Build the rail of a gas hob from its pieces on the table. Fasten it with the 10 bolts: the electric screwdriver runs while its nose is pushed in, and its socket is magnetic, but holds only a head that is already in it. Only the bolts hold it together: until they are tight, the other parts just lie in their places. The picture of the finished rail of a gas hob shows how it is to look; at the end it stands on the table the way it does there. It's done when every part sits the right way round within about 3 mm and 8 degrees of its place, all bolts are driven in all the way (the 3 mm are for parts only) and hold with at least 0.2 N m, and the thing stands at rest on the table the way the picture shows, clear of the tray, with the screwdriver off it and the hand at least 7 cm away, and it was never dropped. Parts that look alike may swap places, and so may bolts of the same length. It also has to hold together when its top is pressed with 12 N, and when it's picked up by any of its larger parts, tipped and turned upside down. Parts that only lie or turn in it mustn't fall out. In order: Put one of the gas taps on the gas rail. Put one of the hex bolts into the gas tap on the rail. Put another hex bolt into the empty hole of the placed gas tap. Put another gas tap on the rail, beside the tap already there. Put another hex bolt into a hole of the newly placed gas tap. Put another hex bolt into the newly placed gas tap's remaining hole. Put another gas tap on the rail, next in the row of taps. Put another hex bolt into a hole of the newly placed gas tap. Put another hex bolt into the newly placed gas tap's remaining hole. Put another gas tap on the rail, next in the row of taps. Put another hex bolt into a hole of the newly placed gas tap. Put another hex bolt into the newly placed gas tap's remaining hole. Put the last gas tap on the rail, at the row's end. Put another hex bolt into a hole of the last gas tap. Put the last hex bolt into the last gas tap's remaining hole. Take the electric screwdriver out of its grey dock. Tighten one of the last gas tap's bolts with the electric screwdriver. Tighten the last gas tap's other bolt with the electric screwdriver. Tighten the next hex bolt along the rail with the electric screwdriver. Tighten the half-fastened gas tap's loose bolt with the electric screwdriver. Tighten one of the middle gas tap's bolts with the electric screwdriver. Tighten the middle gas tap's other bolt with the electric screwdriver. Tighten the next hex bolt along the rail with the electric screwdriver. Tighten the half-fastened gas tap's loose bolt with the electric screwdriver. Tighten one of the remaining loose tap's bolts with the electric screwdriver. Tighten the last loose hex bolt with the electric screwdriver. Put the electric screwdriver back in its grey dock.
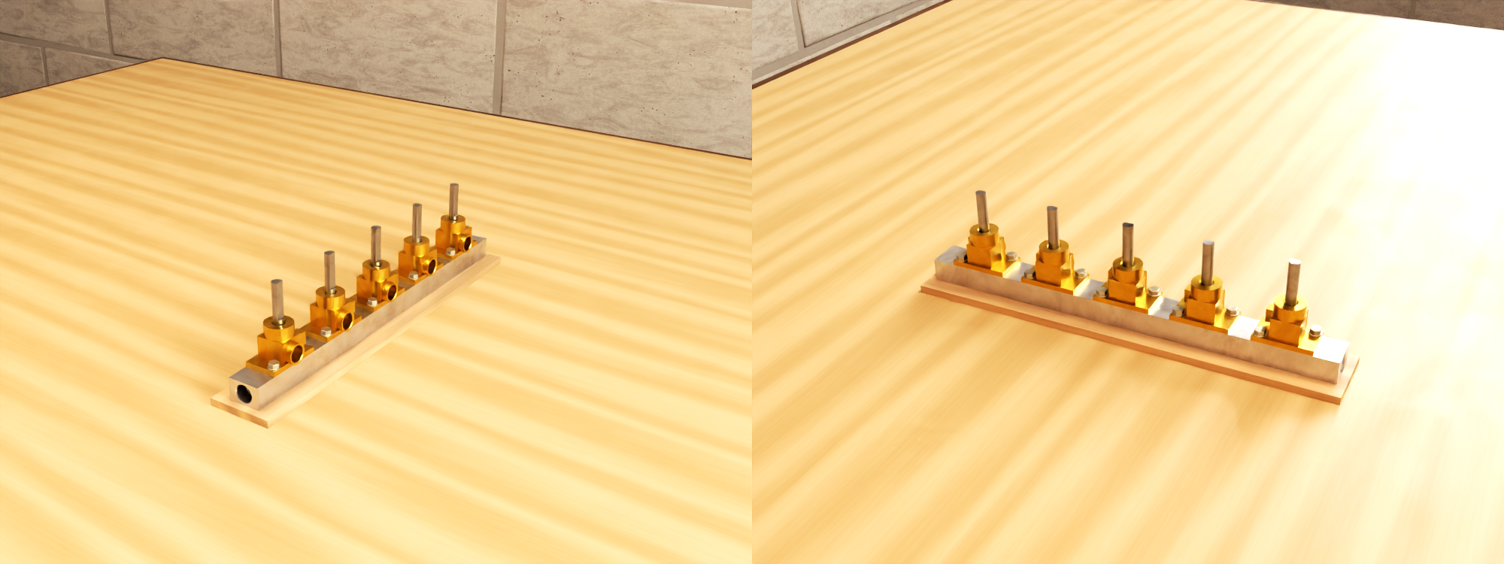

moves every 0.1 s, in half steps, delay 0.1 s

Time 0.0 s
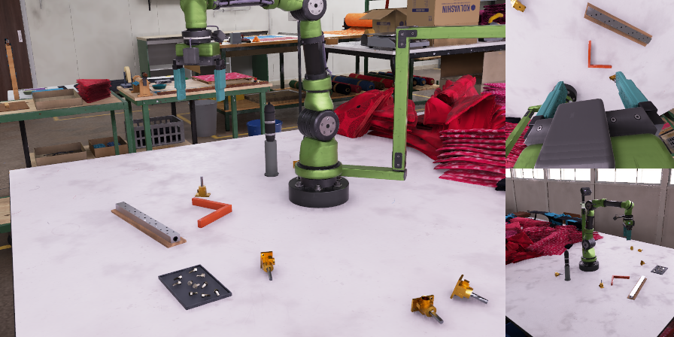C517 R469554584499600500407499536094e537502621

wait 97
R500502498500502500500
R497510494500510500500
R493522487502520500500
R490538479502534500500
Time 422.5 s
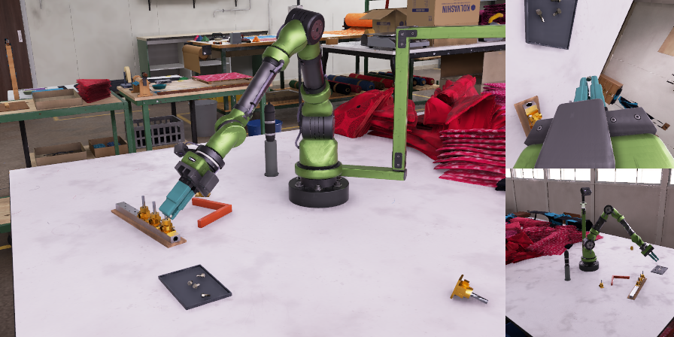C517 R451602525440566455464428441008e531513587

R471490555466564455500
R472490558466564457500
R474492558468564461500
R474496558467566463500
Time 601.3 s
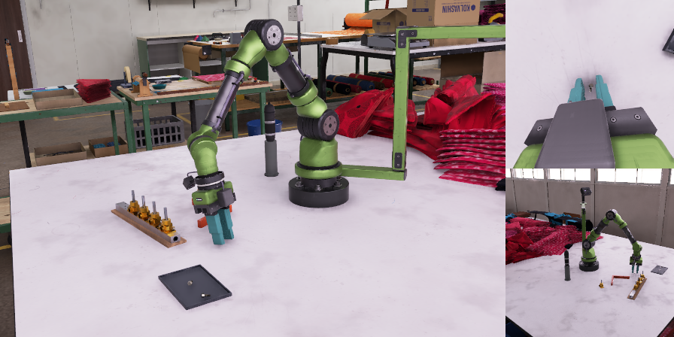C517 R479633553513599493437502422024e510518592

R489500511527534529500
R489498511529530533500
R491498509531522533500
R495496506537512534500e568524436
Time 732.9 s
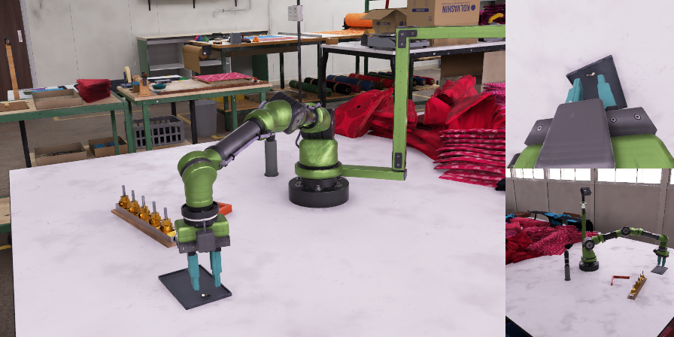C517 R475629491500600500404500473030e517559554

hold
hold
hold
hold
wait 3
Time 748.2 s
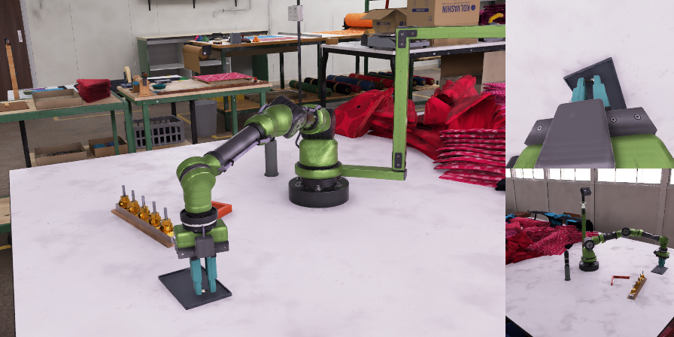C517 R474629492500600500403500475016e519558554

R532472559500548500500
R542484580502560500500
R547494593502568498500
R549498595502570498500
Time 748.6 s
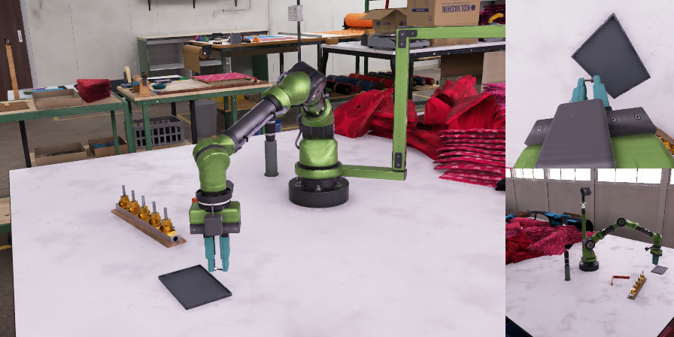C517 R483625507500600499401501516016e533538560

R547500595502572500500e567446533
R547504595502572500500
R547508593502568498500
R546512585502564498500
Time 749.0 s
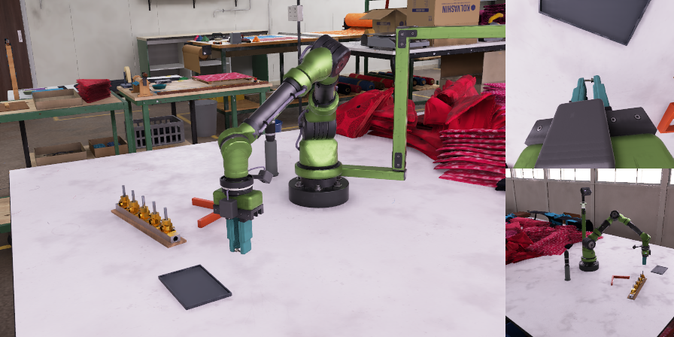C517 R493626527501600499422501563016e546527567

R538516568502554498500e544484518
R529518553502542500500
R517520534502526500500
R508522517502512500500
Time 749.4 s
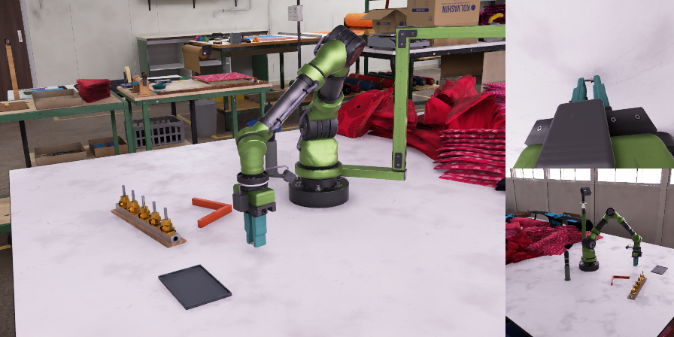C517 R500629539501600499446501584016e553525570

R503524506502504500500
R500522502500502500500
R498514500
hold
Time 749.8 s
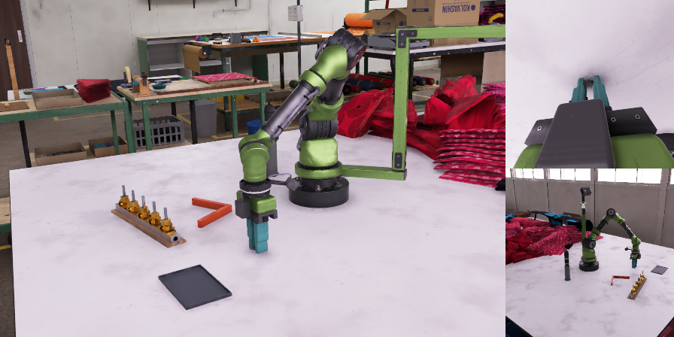C517 R500634540501600500448500585016e552527568

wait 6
R500502498500500500516
hold
hold
hold
hold
R500500500
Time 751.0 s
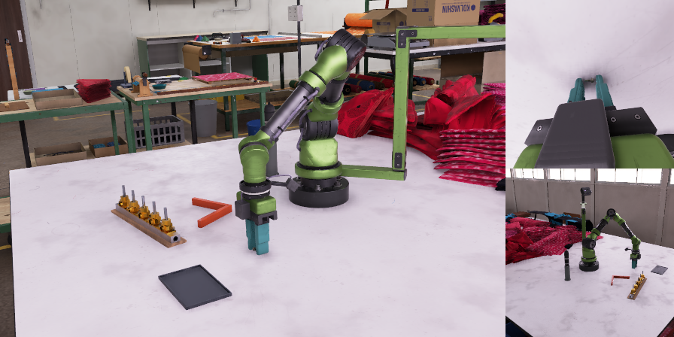C517 R500634540501600500448500585032e553527568

R500496500
R500486500
R500480500496504498500
R500482498487520491500
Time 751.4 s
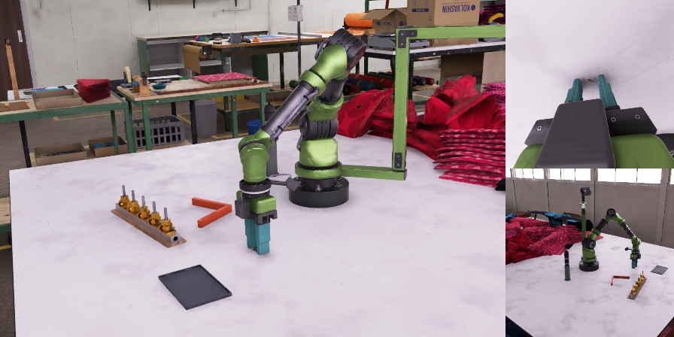C517 R500632540501600500448501585032e552525570

R500488498480538482500
R500494496474550475500
R498496496471558469492
R498496496470560461500e447492509
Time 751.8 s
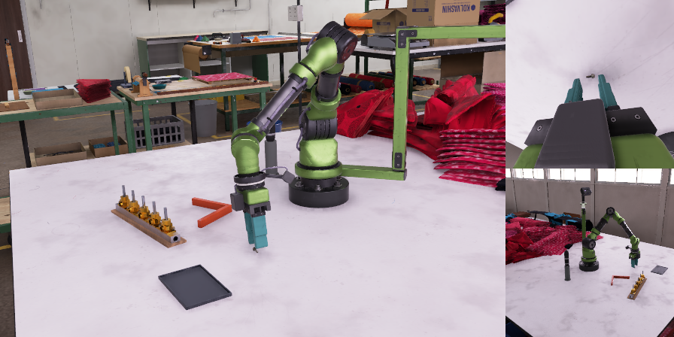C517 R500630539512598482476521595032e544521573

R498496496472560457500
R496494498476558454500
R498494498479554450500
R498494496479552446500
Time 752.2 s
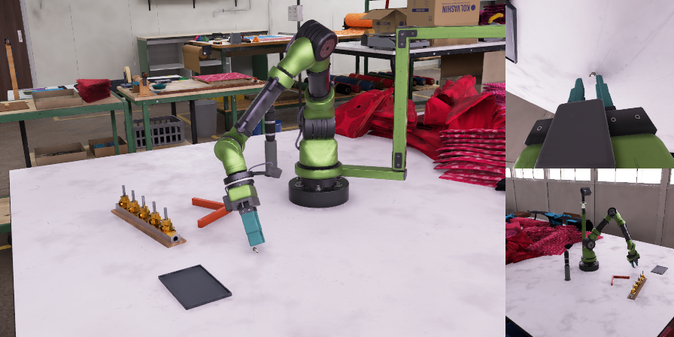C517 R500629539528585455528538588024e532522574

R496494498481548442500
R496492500484544438500
R496492500486540436500
R496492500490532441500
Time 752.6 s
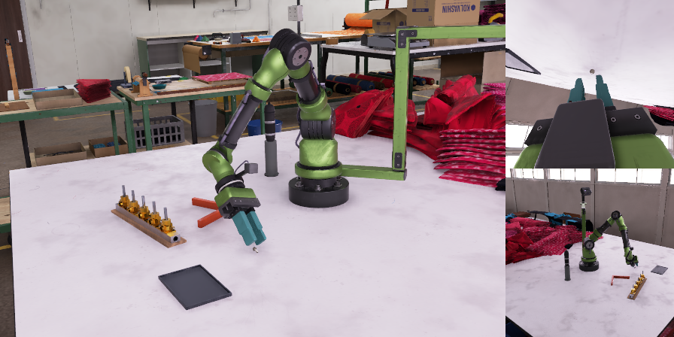C517 R499627538541562433570525566024e516528573

R496494500493524451500
R496502500495516465500
R496510500496510478500
R496516498497504488500e481526490
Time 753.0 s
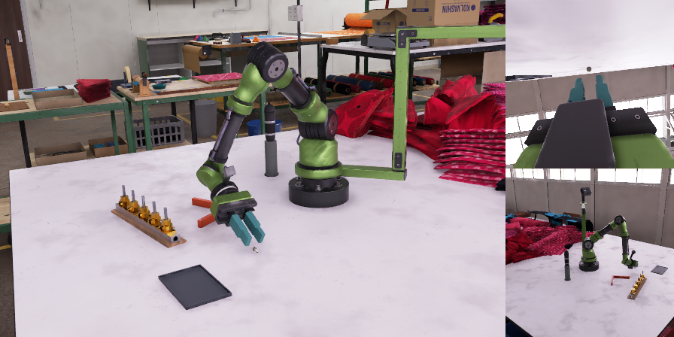C517 R498627538546544423585503553024e507534573

R496516500
hold
R500502500
hold
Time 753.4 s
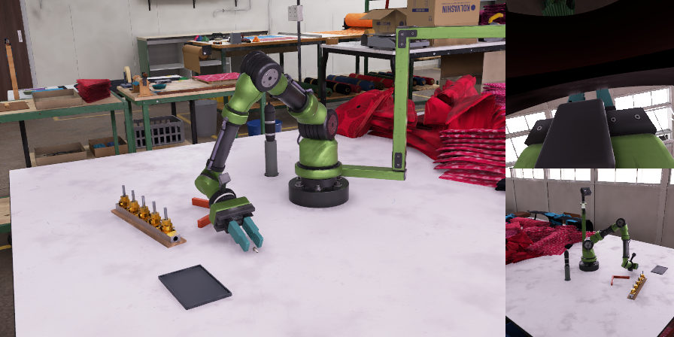C517 R498630538547542422586500552024e505537572

hold
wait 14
R502502500500494500500
R504504500500484500500
R504506502500478500500
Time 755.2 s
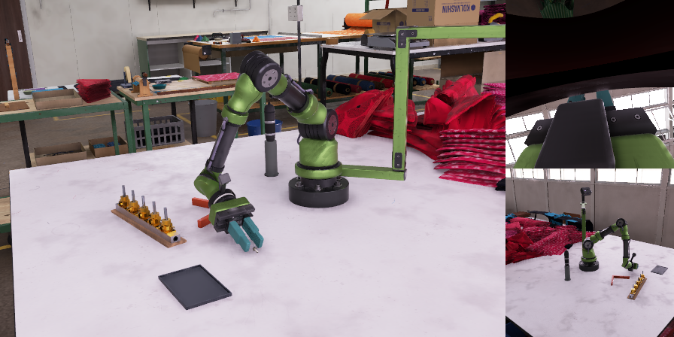C517 R498630538551542425583500556024e504537572

R504504502500478500500
R504504502502482500500
hold
R500500500500498500500
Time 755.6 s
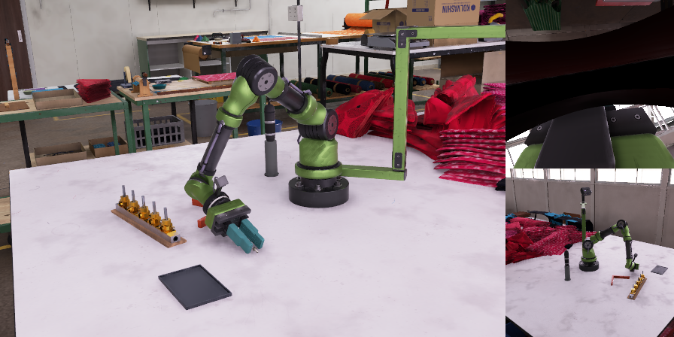C517 R499631538560542432575500566024e503539572

hold
R500500500500500500476
hold
hold
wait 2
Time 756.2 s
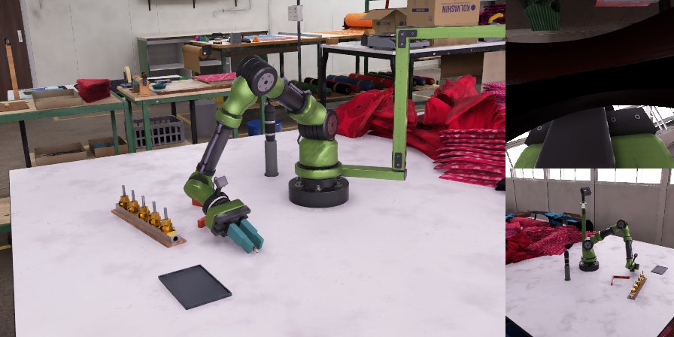C517 R499631538560542432575500566009e503539572

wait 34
R500498500
R500488500
R498472500
R496452500500500502500
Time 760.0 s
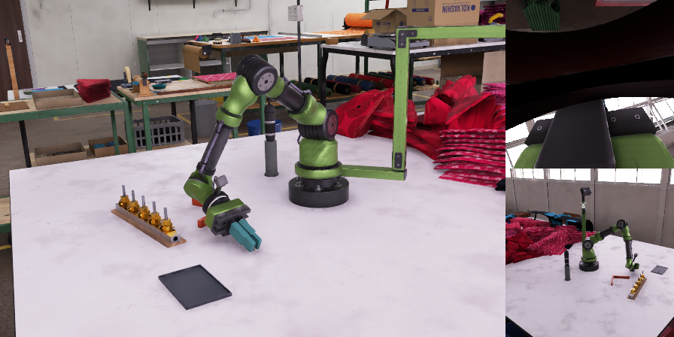C517 R499629538560542432575500566008e504537573

R490436501499502506500
R469428505498504518500
R447428513499504530500
R424440521502506542500
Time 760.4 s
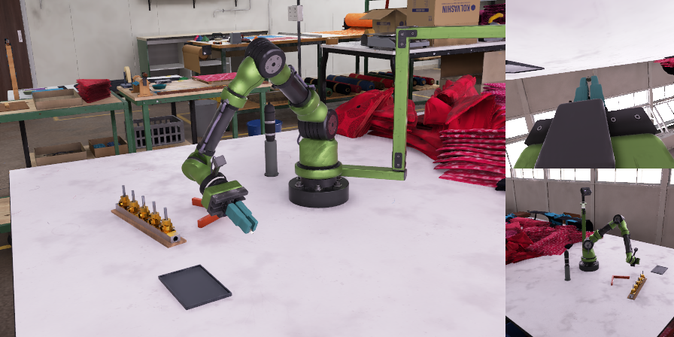C517 R494615539554547431576507564008e511525580

R407454527505508551500e538460528
R400464535509506553500
R400470541513502551500
R401474545517500550500
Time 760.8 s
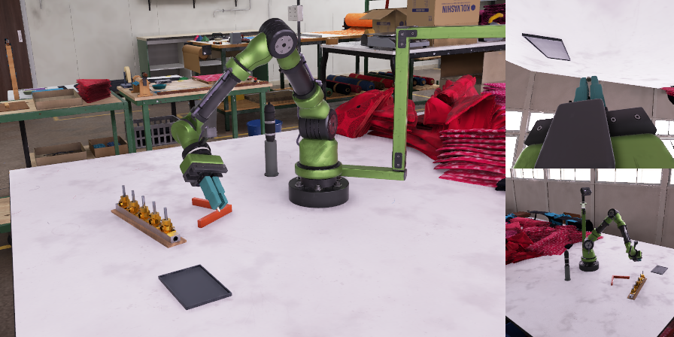C517 R474606546531566432571532563008e517518586

R403478547521500548500
R406484555524498546500
R407488563528496543500e503502494
R411494572531494537500
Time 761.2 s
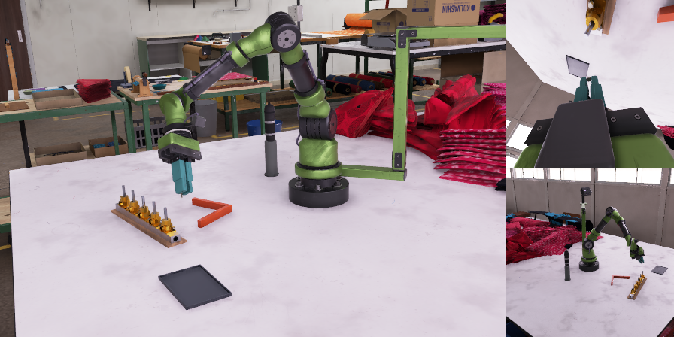C517 R454601557505583444557544570008e519517587

R414500576533492533500
R420506583535492530500
R425508585538492524500
R429514588540492520500e470530477
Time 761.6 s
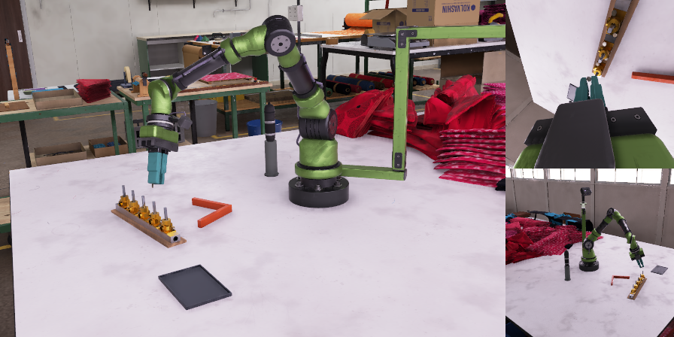C517 R436601574487593466543536583008e514520584

R433518588539490516500
R439522593539490510500
R445524593538490506500
R456534578532492503500
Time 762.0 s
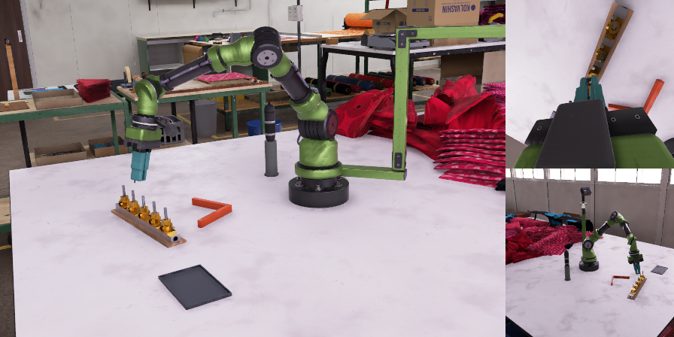C517 R422605593480598492534514593008e505528581

R470544559524494502500
R485554535514496501500
R494556516506498501500e481530486
R499548506
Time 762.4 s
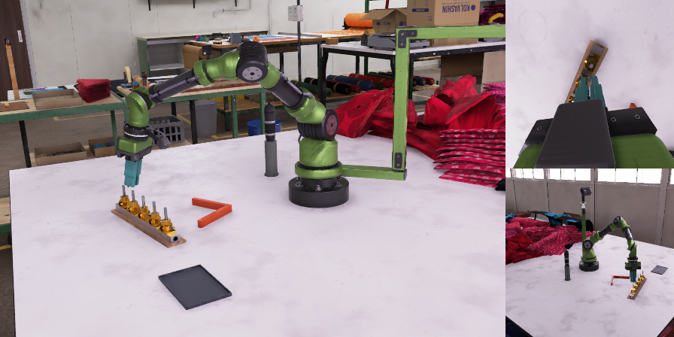C517 R416615604479598506530500595008e498535580

R502534502502500500500
R502518500
hold
hold
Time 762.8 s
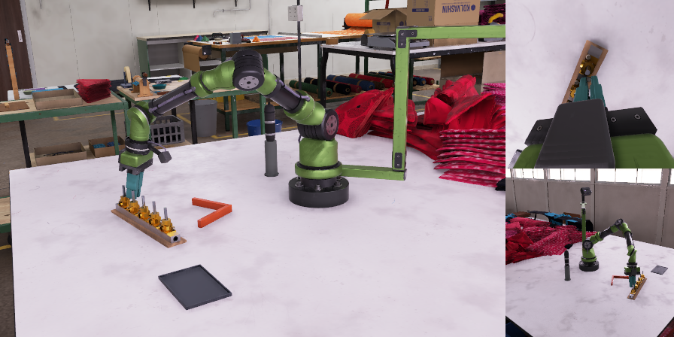C517 R416621605479597507530499595008e498537578

hold
hold
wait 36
R500504500
R500514500
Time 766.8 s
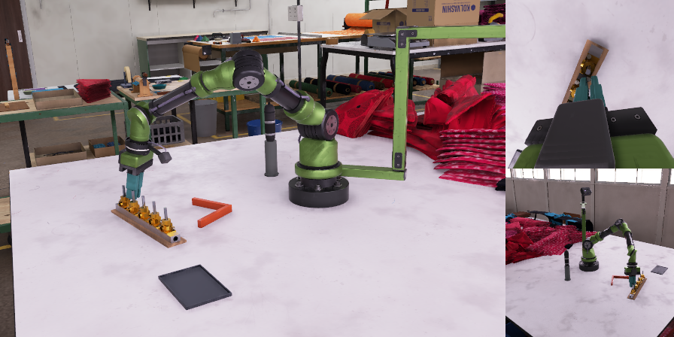C517 R416621604479597507530499595008e498537578

R502520500
R502518500
R500512500498500502500
R500508502
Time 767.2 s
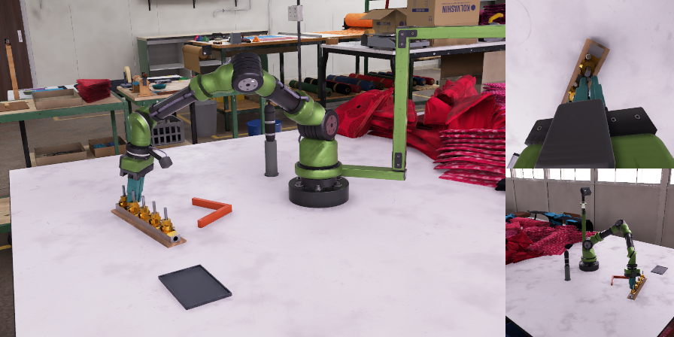C517 R416625604478597507530500595008e497538578

R500506502500500500500
R500506500
R500506500
hold
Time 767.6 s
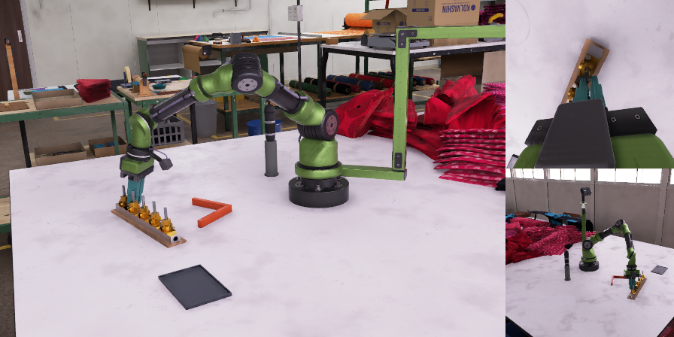C517 R416625605478597507530500595008e496538578

hold
R500506500
hold
hold
hold
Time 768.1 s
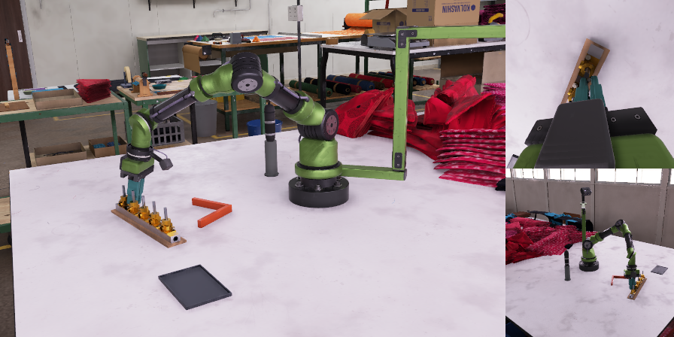C517 R416625605478597507530500595008e496538578

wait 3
R500502500
R500498498
R500496498
hold
R500500500
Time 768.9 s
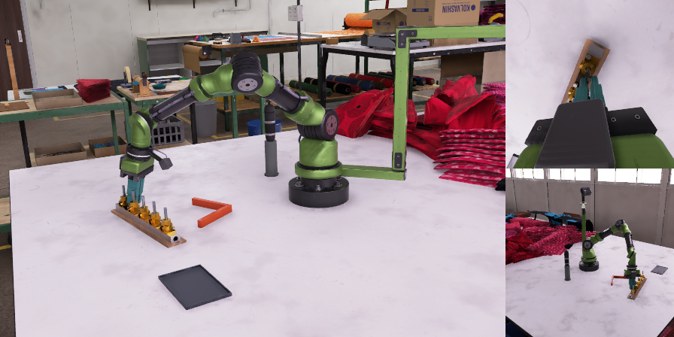C517 R416625604478597507530500595008e497538578

R500504500
R500506500
R500508500
hold
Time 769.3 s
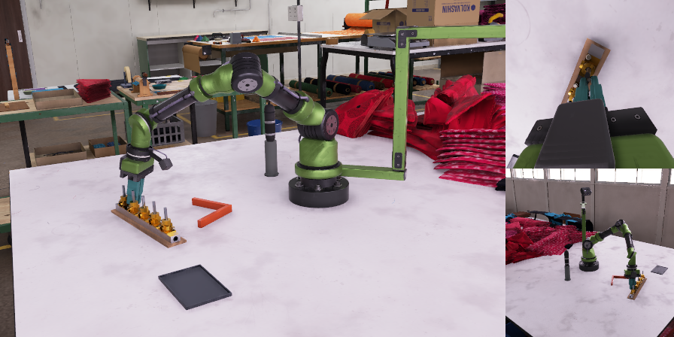C517 R416625604478597507530500595008e496538578

hold
hold
hold
hold
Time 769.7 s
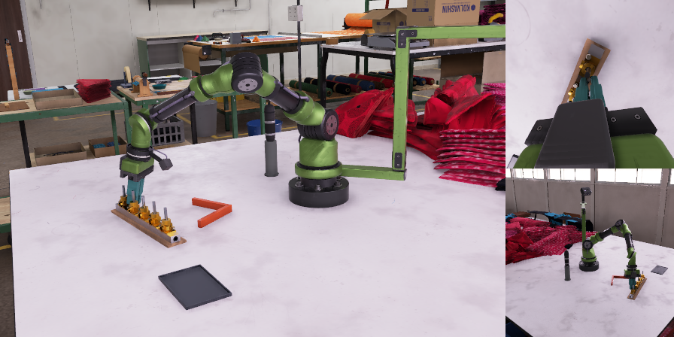C517 R416625604478597507530500595008e497538578

hold
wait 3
R502506500
R502500500
R502496498
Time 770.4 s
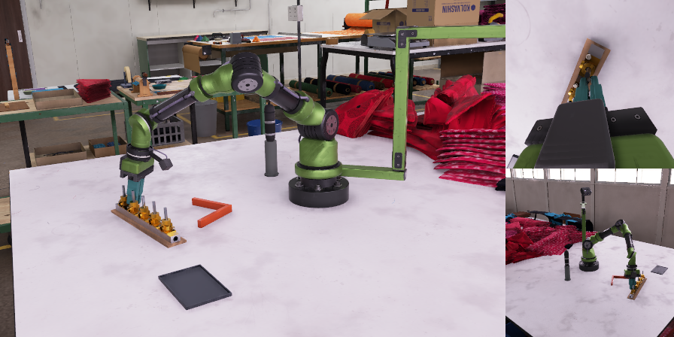C517 R416625604478597507530500596008e497538578

hold
R500500500
R500504500
R500506500
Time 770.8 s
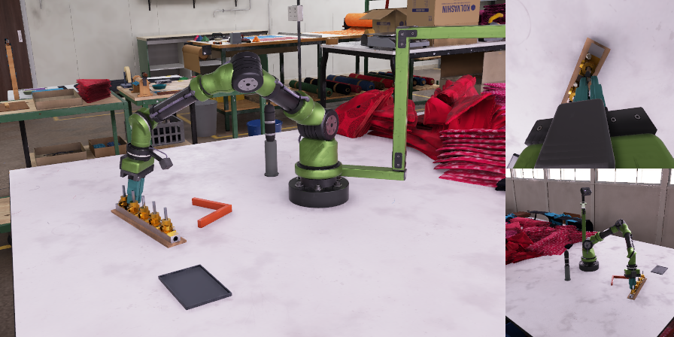C517 R417625604478597507530500595008e497538578

R498508500
hold
R500510500
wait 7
R500508498
R500502498
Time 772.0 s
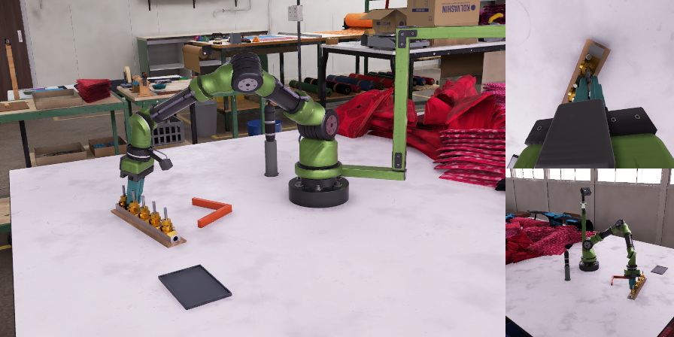C517 R416625604478597507530500595008e497538578

R500498498
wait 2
R500502500
R500504500
R500506500
R500508500
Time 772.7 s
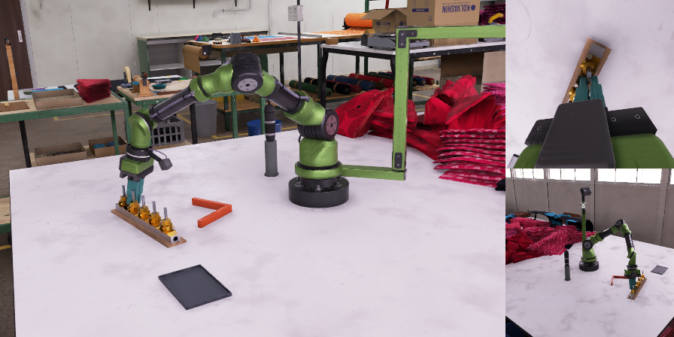C517 R416625604478597507530500595008e497538578

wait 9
R502504500
R504498502
R504496502
R500496502
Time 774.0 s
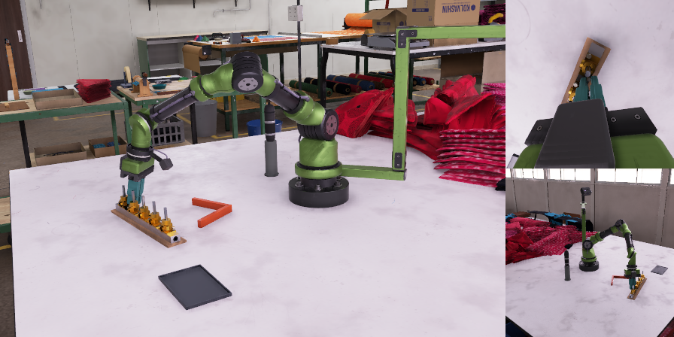C517 R417625604478597507530500595008e497538578

R500500502
R500504502
R500506500
R500506500
